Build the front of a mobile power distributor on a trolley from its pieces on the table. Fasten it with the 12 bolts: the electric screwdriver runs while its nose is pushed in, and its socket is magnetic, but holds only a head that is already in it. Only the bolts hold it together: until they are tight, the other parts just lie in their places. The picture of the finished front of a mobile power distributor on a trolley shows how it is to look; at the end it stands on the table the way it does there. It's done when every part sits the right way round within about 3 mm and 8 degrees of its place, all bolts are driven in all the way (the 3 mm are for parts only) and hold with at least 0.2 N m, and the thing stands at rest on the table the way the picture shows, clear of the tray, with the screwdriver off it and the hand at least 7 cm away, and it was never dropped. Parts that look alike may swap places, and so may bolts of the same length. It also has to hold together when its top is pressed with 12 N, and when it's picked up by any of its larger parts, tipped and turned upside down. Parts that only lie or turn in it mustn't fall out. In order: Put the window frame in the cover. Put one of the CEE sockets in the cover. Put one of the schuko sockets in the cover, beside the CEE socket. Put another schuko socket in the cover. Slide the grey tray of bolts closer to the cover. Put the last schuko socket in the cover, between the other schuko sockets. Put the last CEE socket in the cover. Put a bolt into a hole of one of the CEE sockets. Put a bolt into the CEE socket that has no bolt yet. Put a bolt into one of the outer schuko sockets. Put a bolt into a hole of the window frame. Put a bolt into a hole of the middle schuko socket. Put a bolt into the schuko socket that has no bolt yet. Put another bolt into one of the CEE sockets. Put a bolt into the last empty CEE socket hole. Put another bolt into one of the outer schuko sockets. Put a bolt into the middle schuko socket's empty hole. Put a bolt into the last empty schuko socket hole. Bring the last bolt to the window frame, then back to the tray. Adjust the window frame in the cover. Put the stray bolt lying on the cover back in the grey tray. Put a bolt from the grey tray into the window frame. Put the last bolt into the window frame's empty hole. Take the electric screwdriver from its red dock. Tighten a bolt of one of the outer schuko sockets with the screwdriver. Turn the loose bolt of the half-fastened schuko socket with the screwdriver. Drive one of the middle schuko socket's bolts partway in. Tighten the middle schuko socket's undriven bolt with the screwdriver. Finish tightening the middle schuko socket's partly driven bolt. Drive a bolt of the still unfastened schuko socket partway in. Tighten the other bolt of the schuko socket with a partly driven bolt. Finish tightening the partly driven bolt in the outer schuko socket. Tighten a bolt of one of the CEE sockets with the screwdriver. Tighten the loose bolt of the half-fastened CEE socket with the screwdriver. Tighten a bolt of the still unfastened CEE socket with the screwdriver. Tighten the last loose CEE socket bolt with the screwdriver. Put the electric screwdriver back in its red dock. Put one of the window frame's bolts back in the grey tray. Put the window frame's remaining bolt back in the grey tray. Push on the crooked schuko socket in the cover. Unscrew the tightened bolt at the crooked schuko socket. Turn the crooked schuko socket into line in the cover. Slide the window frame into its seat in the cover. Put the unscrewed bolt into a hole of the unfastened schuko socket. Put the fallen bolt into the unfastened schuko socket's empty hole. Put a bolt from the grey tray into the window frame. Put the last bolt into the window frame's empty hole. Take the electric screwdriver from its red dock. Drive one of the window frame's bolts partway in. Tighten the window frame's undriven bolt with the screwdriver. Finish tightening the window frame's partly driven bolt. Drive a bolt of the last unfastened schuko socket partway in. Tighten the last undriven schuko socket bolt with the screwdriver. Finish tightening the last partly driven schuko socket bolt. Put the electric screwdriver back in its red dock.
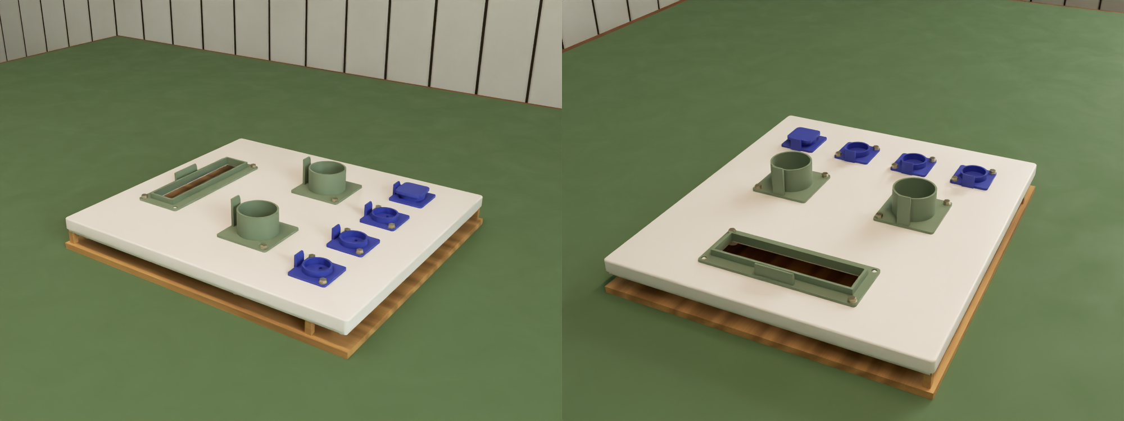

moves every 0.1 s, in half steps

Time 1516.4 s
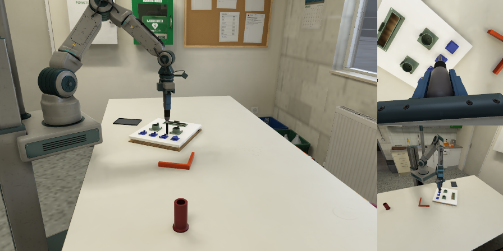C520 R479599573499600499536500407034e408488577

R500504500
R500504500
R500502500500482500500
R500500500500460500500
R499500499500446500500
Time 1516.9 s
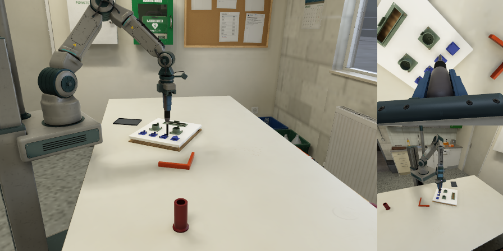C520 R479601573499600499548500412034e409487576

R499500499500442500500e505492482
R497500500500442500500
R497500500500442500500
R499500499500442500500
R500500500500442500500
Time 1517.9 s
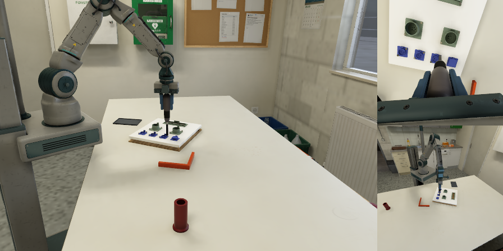C520 R478601574501600499600499497034e413483566

hold
R503498497
R503500497500500500500
hold
R500498500
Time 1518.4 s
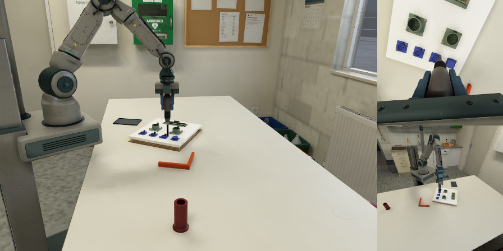C520 R479601573500600499600500505034e414483566

hold
hold
hold
hold
hold
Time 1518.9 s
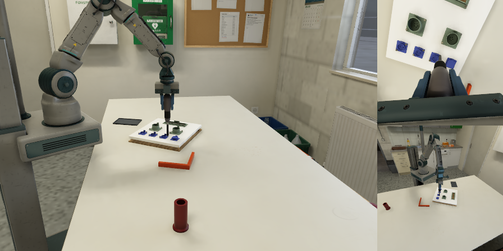C520 R479601573501600499600499504034e414483566

hold
hold
hold
hold
hold
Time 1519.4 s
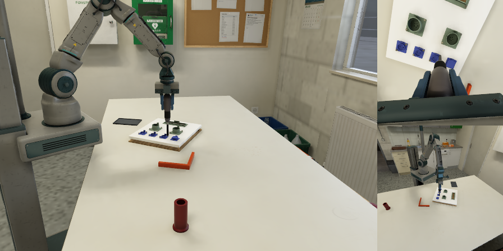C520 R479601573501600499600499504034e414483566

hold
hold
hold
hold
hold
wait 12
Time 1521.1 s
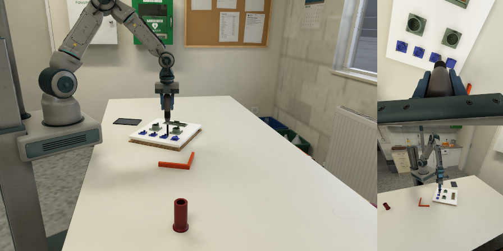C520 R479601573501600499600499504034e414483566

hold
hold
hold
hold
hold
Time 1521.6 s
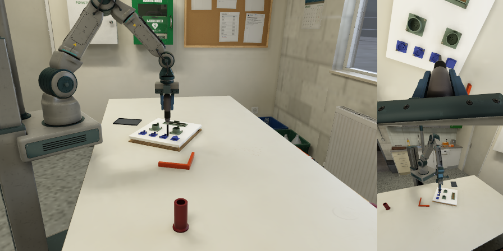C520 R479601573501600499600499504034e414483566

hold
hold
hold
hold
hold
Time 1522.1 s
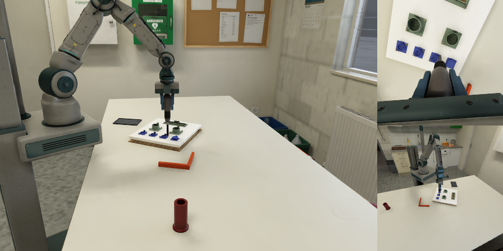C520 R479601573501600499600499504034e414483566

hold
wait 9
R500500500
R501504501
R501506501
R501508501
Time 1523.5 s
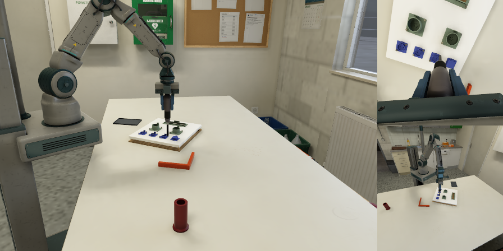C520 R479601573500600499600500504034e414484566

R500508500
hold
R500506500
hold
R501506501
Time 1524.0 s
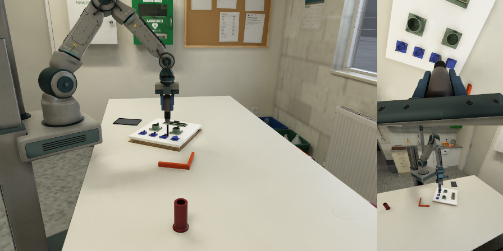C520 R479602573500600499600500504034e414484566

hold
R500506500
R500508500
hold
hold
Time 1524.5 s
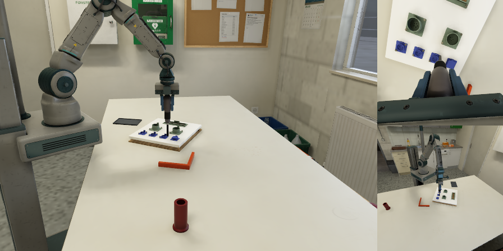C520 R479602573500600499600500504034e414484566

hold
R500508500
hold
hold
hold
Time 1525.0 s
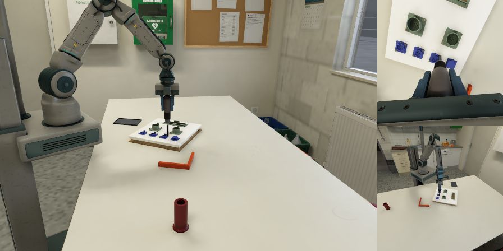C520 R479602573500600499600500504034e415484566

hold
hold
R499506501
hold
hold
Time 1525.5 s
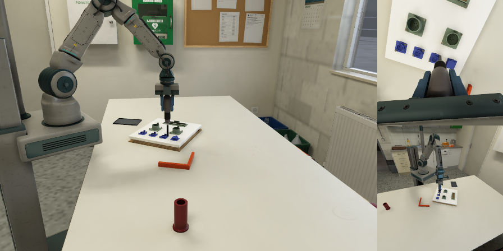C520 R479602573501600499600500504034e414484566

hold
hold
hold
hold
hold
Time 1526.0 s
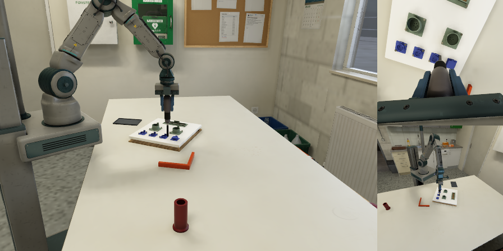C520 R479603573501600499600499504034e414484566

hold
hold
hold
hold
hold
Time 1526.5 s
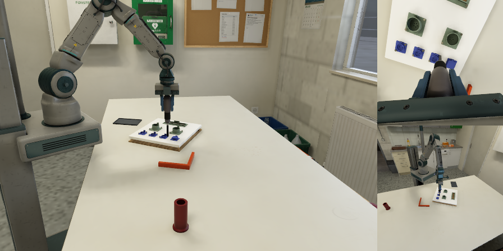C520 R479603573501600499600499504034e414484566

hold
hold
hold
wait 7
R501504501
R504500502500500503500
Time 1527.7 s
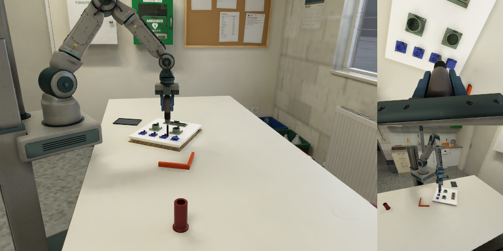C520 R479602573500600498600500504034e414484566

R510498502500500506500
R517500501500500511500
R523502501501500516500
R528504501501500518500
R530504503499500520500
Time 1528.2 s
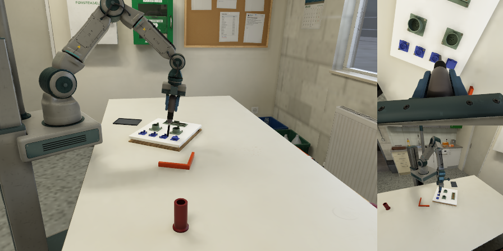C520 R484602574485599498599515505034e422489567

R530506503499500520500
R527506502499500520500
R527508502499500520500
R525508501499500520500
R524508502501500518500
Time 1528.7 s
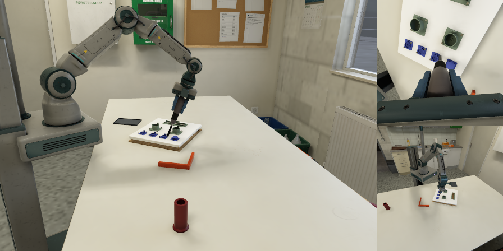C520 R490604574465594497593535505034e436501568

R518508502499500514500
R513504502500500508500
R507500502500502506500
R503494500
R500488500
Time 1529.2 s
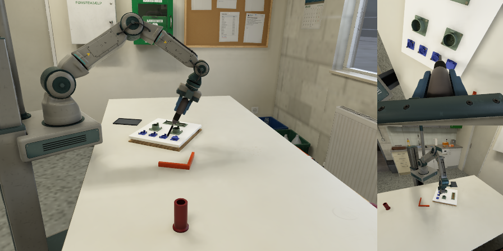C520 R493604574458591496591542504034e441508568

hold
hold
hold
hold
hold
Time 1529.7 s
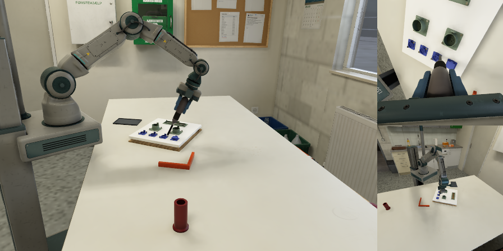C520 R493603574458591497591542504034e441507568

hold
hold
hold
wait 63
R500494500
R499488501
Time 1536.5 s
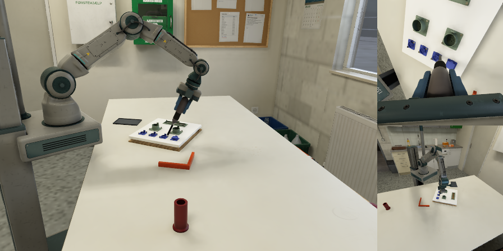C520 R493603574458591497591542504034e441507568

R494480500500506497500
R490476498500516494500e479474501
R482472498499528490500
R473474498498540486500
R466476496495552483500
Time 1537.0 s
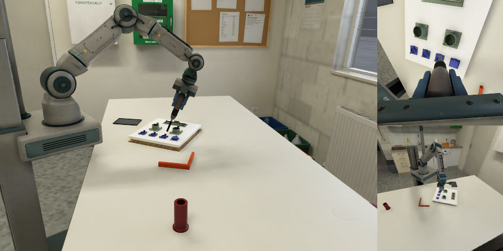C520 R490598574463593502593537490034e434498567

R462480494494560481500
R461484496492564480500
R458486493489566480500e423450503
R455486490487566482500
R455484490485564484500
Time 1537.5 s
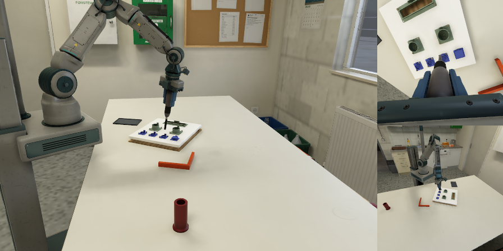C520 R479594572487599509574516434034e415484567

R458484490485560487500
R462486489485556489500
R471490489486546494500
R479494492490530495500
R487496495494518497500
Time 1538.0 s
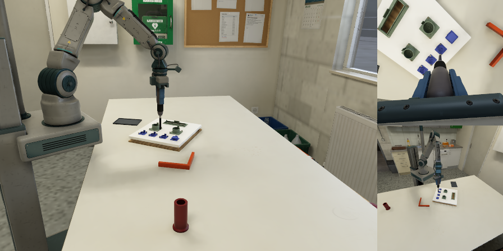C520 R471592570498600501539501408034e401479568

hold
hold
hold
hold
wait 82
R500500500
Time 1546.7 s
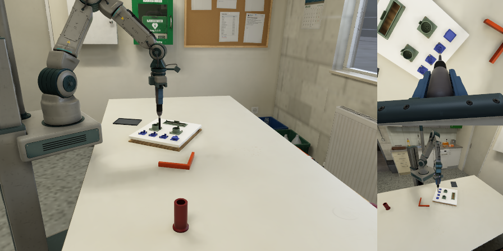C520 R470592569499600500536500407034e400479569

R500510500e501508513
R499522501
R497532503499500499500
R497532503
R499524499
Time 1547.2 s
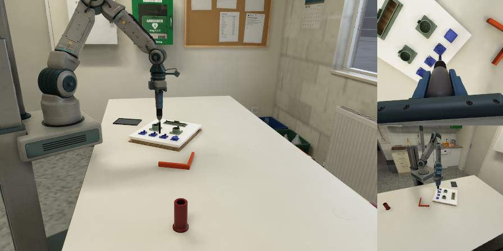C520 R470598570500600499536499407034e402482572

R499512499
hold
hold
R500498500
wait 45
R500500500
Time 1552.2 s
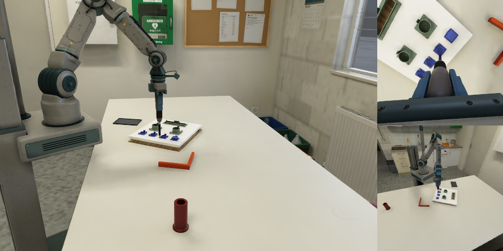C520 R470600570500600499536499407034e403482573

R499504501
R499504501
R500504500501496501500
R501502499503478500500
R500502500501456501500
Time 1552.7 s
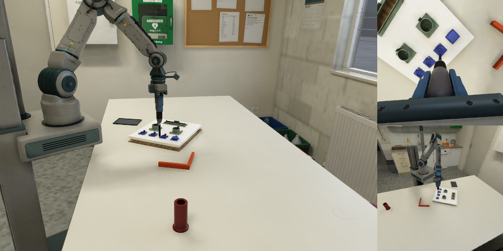C520 R470601569499600499545500411034e404483572

R500500500500444500500
R500500500500442500500
R500500500501442499500
R501500499501442499500
R500500500500442500500
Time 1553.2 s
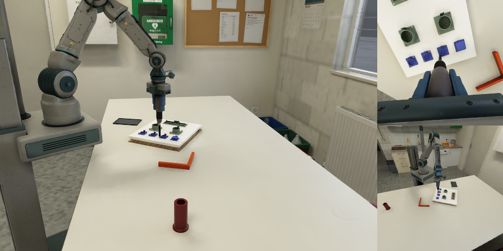C520 R469601570500600499581499441034e406480566

R500500500500442500500e508498488
R500500500500442500500
R500500500500444500500
R500500500500444500500
R500500500500446500500
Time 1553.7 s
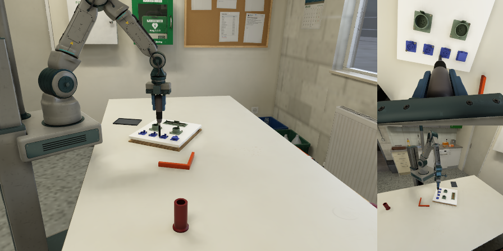C520 R469601570500600499600500495034e408479562

R501500499500464500500
R503500497
R502500496
R502500496
hold
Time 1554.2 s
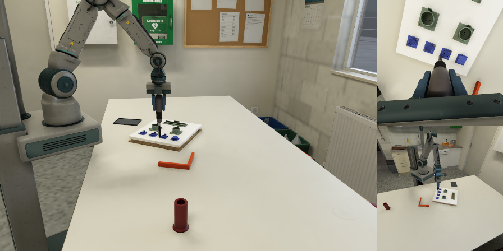C520 R469601569500600500600500505034e409478560

hold
hold
hold
hold
hold
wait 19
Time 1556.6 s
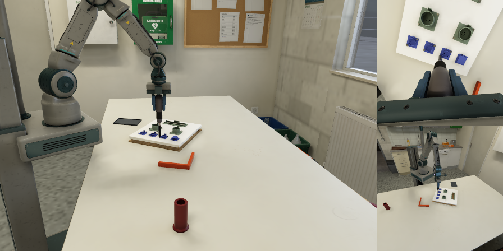C520 R469601569500600500600500505034e409478560

hold
hold
hold
hold
hold
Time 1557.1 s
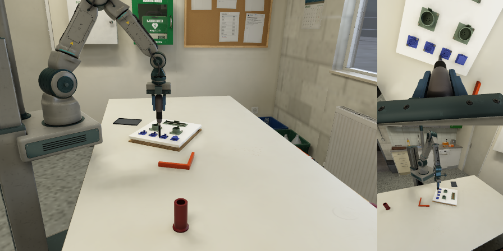C520 R469601569500600500600500505034e409478560

hold
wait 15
R503500497
R503500494
R503498494
R503498494
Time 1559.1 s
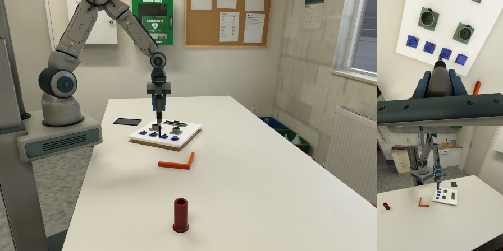C520 R469601569500600500600500505034e410478560

hold
hold
hold
hold
hold
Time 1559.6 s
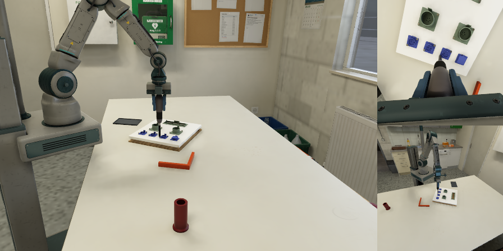C520 R469601569499600501600500505034e410478560

hold
hold
hold
hold
hold
hold
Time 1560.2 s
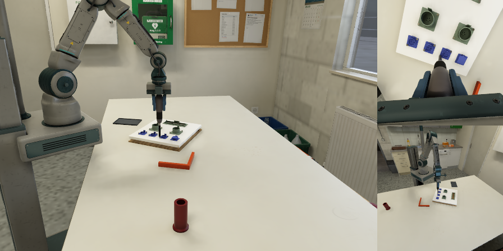C520 R469601569500600501600500505034e410478560

hold
hold
hold
hold
hold
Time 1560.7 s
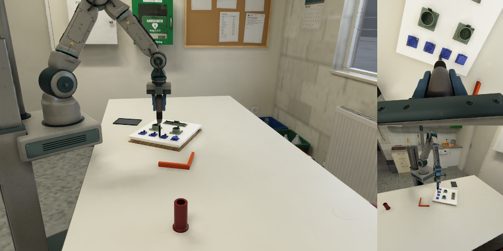C520 R469601569500600501600500505034e410478560

hold
hold
hold
hold
hold
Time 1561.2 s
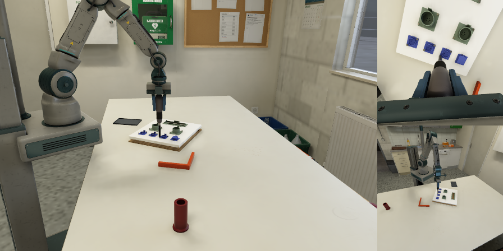C520 R469601569500600501600500505034e410478560

hold
hold
hold
hold
hold
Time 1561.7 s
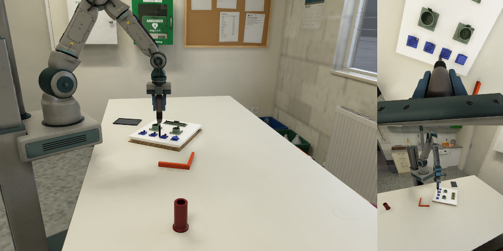C520 R469601569500600500600500505034e410478560

hold
hold
hold
hold
hold
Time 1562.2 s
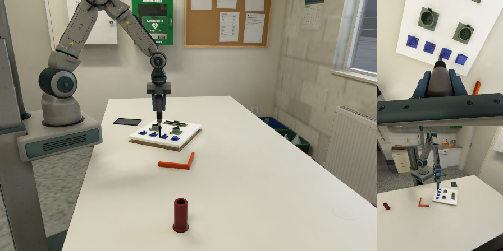C520 R469601569500600500600500505034e410478560

hold
hold
hold
hold
hold
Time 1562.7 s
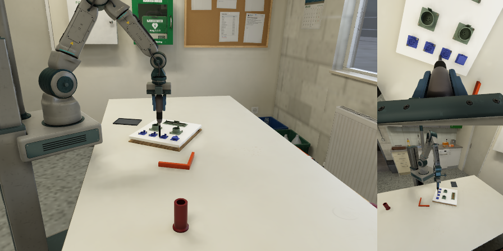C520 R469601569500600500600500505034e410478560

hold
hold
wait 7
R503498494
hold
R503500494
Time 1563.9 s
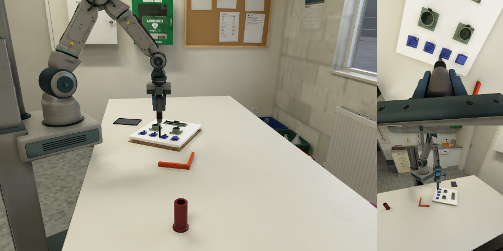C520 R469601569499600501600500505034e410478559

R505500493
hold
hold
hold
hold
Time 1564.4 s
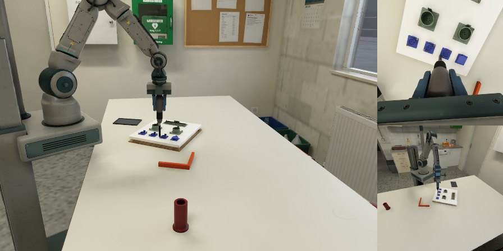C520 R470601569499600501600501505034e410478559

hold
hold
hold
hold
hold
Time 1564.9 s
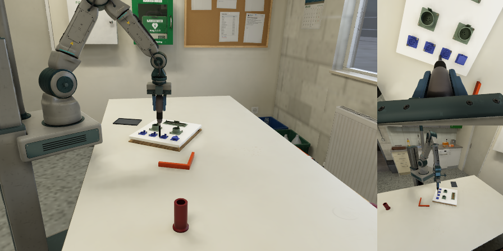C520 R470601569499600501600501505034e410478559

hold
hold
hold
hold
hold
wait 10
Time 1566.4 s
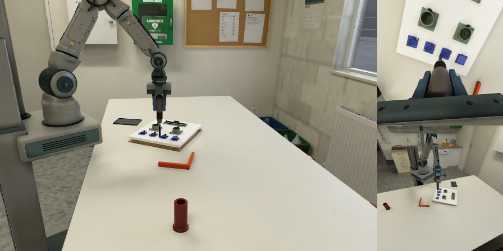C520 R470601569499600501600501505034e410478559

hold
hold
hold
hold
hold
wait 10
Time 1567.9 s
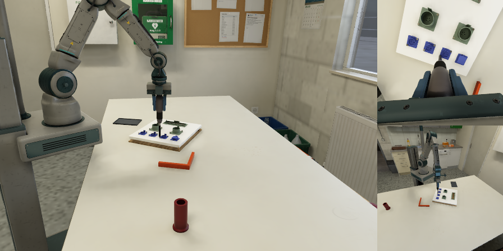C520 R470601569499600501600501505034e410478559

hold
hold
hold
hold
hold
